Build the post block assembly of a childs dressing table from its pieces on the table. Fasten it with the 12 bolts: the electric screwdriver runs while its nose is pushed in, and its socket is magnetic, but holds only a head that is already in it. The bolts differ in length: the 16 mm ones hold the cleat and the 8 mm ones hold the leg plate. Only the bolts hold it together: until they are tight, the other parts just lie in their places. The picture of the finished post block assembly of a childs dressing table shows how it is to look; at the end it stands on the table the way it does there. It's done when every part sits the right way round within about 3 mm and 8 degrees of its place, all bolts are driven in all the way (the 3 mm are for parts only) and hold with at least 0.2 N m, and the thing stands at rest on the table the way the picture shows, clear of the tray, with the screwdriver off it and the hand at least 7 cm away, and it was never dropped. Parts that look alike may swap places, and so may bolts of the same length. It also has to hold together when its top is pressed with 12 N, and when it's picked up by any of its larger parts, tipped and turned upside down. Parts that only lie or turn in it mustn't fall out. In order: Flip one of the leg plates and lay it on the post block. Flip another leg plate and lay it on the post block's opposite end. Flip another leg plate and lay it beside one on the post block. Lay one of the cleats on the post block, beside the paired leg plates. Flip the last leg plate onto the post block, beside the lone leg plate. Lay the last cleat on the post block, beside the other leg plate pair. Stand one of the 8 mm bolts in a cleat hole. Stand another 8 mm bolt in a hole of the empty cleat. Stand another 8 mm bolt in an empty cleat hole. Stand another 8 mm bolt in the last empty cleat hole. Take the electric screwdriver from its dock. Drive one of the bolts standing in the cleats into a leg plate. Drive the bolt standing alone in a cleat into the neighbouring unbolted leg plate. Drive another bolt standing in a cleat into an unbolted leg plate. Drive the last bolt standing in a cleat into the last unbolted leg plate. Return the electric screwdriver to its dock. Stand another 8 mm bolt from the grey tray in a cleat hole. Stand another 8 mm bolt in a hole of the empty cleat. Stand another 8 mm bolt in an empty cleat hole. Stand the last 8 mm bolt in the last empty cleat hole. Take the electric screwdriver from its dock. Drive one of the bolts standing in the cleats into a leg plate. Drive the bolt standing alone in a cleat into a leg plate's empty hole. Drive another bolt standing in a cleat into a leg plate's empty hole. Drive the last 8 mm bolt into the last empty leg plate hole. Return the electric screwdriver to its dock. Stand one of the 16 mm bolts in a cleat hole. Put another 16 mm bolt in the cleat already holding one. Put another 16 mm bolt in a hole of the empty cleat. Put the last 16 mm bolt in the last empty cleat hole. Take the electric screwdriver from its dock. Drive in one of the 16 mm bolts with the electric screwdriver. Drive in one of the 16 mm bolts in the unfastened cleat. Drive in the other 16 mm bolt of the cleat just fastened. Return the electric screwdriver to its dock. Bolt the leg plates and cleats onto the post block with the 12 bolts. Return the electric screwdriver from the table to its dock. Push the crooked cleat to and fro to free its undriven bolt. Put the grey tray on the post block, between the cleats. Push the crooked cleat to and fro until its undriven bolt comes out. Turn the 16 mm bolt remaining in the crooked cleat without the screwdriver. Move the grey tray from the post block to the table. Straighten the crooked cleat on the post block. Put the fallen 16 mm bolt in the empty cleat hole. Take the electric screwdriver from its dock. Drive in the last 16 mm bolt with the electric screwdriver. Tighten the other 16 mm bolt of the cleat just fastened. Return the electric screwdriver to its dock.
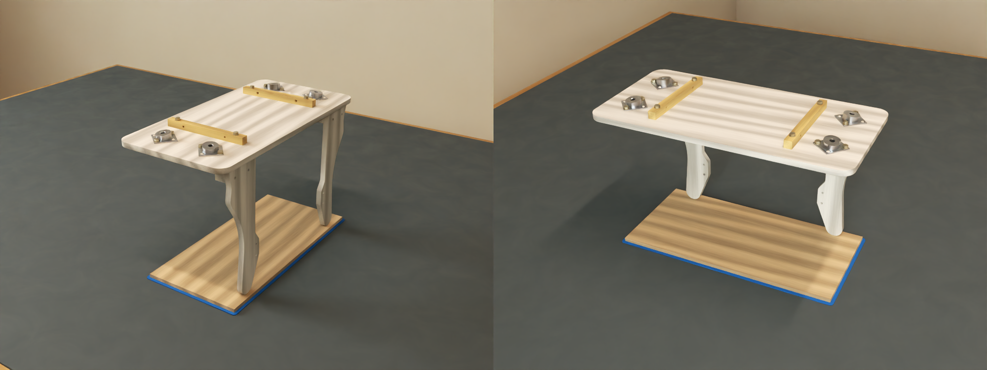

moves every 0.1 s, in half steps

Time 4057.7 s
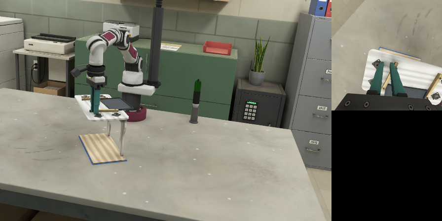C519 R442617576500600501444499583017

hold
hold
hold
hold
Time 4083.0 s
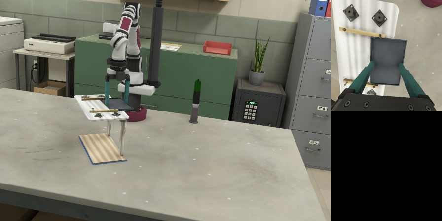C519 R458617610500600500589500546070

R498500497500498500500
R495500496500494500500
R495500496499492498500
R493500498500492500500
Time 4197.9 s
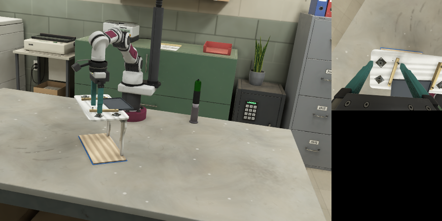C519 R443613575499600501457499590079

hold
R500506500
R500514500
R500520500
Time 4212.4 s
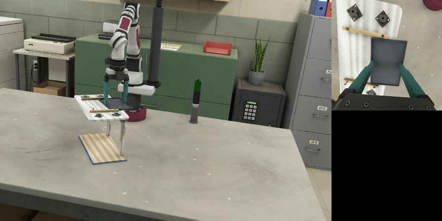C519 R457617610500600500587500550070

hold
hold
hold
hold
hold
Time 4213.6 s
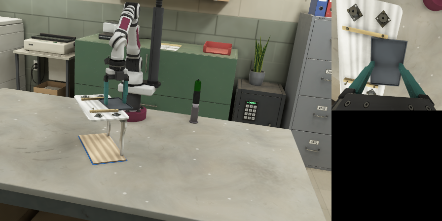C519 R457617610500600500587500550070

hold
hold
hold
hold
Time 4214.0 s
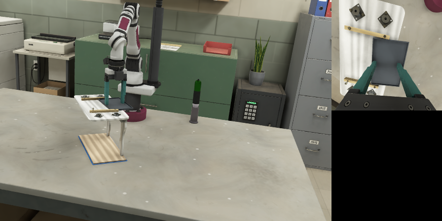C519 R456617610500600500585500552059

R501494502
R501486502
R500480500
R500478500500498500500
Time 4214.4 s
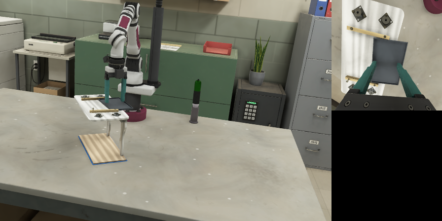C519 R456615610500600500585500553059

R500484500500470500500
R502492499501428502460
R502498499501398502460
R500500500500388500460
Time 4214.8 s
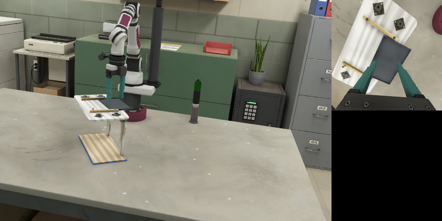C519 R456612610499600501554499584054

R500500500500388500460
R500500500500388500460
R492500479500408500500
R477500445500442500500
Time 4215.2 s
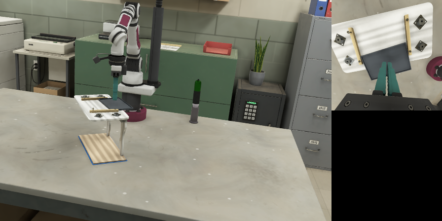C519 R456612609499600501487499599003

R467502425500464500500
R463500420497472500500
R463500420497474500500
R463500420498474501500
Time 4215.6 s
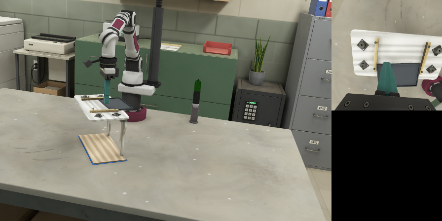C519 R449612592500600502458498591000

R464500417498472501500
R464500417498472501500
R472500439497480500500
R486502471
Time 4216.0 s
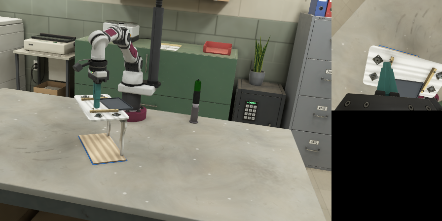C519 R443612577499600502442498582000

R496506491
R499516498
R499518498
R499516498
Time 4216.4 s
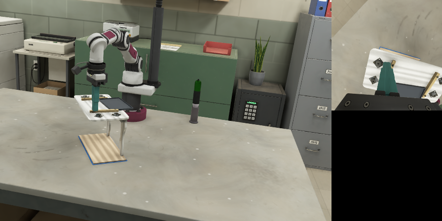C519 R442615576499600501442499581000

R499512498
R502510499
hold
hold
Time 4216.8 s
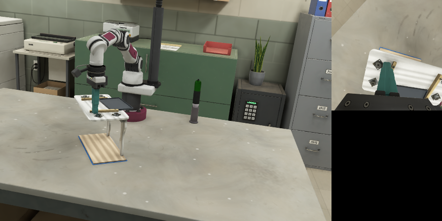C519 R442617576499600501442499581000

hold
hold
hold
hold
hold
hold
hold
R500502500
R500504500
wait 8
R500502500500500500528
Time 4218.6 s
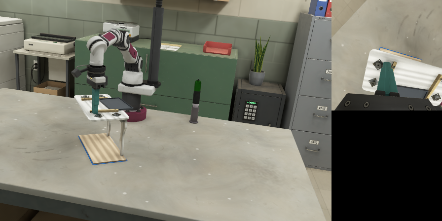C519 R442617576499600501442499581000

R498500501
hold
R497500502
R498500504
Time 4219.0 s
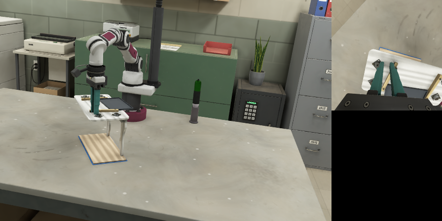C519 R442617576500600501442499582016

hold
R498500504
hold
hold
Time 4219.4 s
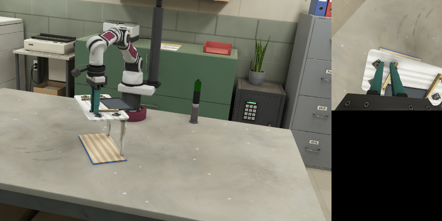C519 R442617576500600501443499582017

hold
hold
hold
hold
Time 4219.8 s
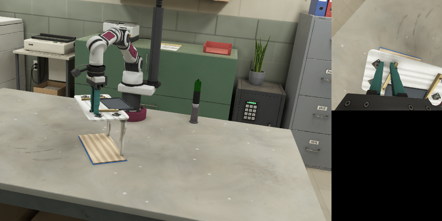C519 R442617576500600501443499582017

hold
hold
hold
hold
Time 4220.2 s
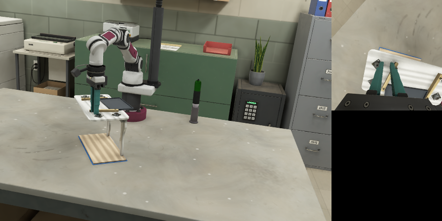C519 R442617576500600501443499582018

hold
hold
hold
hold
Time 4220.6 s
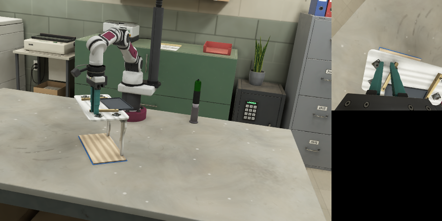C519 R442617576500600501443499582018

hold
hold
hold
hold
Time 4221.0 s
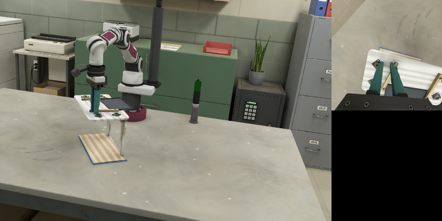C519 R442617576500600501443499582018

hold
hold
hold
hold
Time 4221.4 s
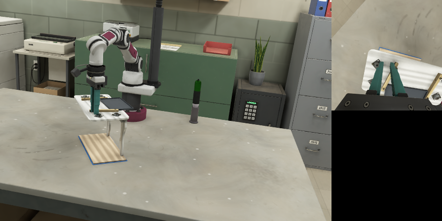C519 R442617576500600501443499582018

hold
hold
hold
hold
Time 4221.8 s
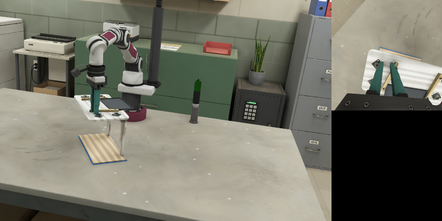C519 R442617576500600501443499582018

hold
hold
hold
hold
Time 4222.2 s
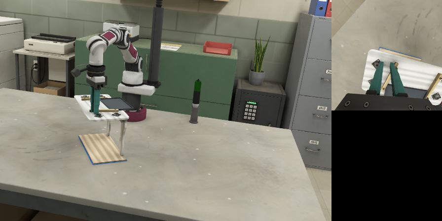C519 R442617576500600501443499582018

hold
hold
hold
hold
hold
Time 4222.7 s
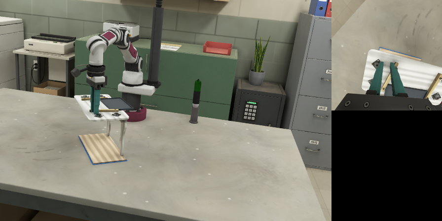C519 R442617576500600501443499582018

hold
hold
hold
hold
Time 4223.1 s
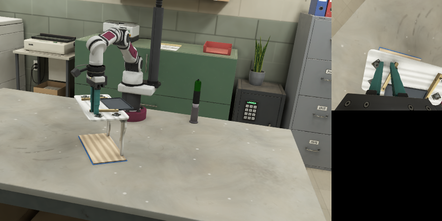C519 R442617576500600501443499582018

hold
hold
hold
hold
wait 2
